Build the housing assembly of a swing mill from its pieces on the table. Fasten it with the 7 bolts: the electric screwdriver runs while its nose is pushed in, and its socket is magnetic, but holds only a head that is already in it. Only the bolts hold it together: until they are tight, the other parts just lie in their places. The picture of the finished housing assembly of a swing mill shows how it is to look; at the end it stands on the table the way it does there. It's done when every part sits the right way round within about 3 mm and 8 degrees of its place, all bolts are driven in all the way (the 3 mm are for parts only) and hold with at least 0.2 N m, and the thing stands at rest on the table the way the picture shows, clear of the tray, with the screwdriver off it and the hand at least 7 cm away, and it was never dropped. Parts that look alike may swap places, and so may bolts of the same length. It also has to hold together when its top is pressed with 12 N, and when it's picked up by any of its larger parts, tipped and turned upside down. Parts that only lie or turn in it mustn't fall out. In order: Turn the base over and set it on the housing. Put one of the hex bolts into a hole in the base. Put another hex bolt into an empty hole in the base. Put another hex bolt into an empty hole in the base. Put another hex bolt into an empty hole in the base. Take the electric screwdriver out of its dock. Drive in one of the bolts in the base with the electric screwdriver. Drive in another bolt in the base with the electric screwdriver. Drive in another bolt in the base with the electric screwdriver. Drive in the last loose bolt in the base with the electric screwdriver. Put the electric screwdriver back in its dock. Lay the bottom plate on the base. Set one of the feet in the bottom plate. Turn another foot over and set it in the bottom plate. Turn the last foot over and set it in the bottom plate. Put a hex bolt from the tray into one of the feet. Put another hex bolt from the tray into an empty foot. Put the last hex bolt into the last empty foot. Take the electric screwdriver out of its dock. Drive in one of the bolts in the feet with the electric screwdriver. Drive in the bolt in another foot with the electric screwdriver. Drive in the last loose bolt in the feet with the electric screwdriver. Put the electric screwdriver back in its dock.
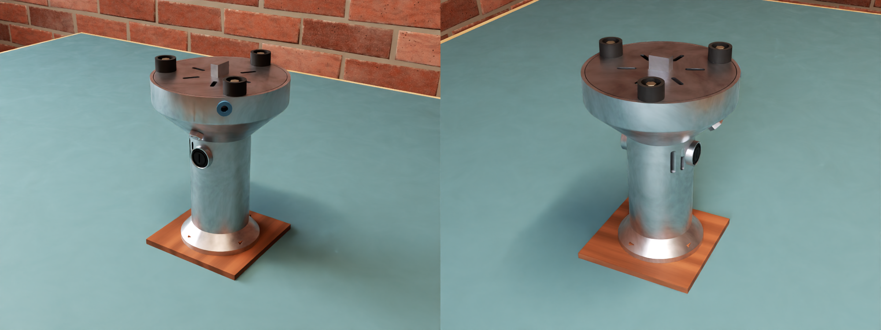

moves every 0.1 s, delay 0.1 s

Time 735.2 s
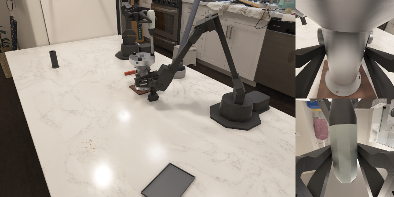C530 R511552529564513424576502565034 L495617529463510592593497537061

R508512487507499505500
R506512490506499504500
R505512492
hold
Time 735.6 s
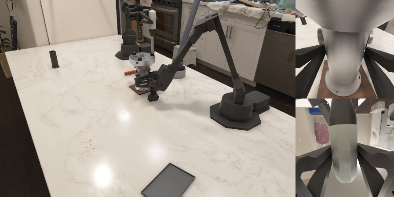C530 R512552526563519425576500565034 L495617529463510592593497537061

hold
hold
hold
R503512497
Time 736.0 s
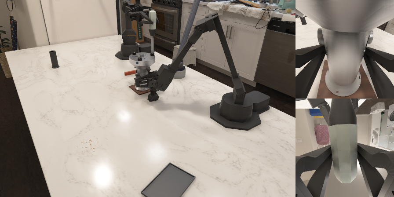C530 R512552526563520425576500565034 L495617529463510592593497537061

hold
hold
hold
hold
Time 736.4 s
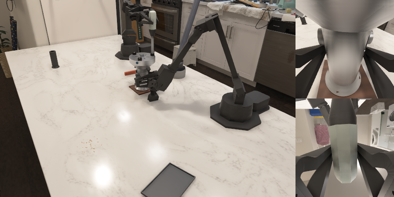C530 R512552526563520425576500565034 L495617529463510592593497537061

hold
hold
hold
hold
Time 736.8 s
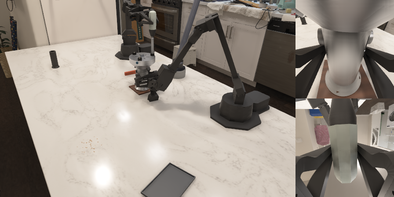C530 R512552526563520425576500565034 L495617529463510592593497537061

hold
hold
hold
R503510498
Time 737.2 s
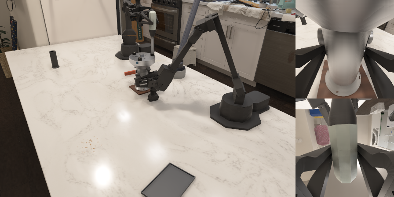C530 R512552526563520425576500565034 L495617529463510592593497537061

hold
hold
hold
hold
